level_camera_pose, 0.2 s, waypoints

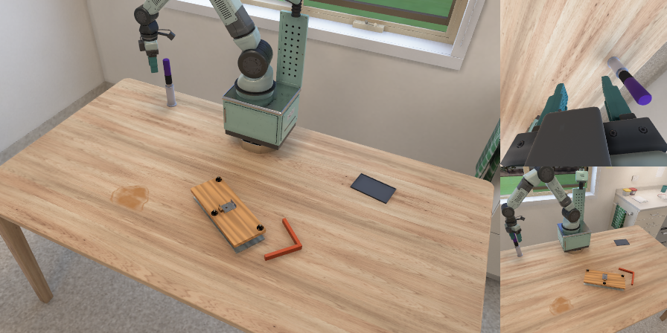R -396 888 1644, -2 100 0, -30 0 95, 55. Camera 1160, 1 66 75, 100 -1 0
R401722661498600500470500595055

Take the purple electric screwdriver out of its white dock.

R403722674499600500467500594055
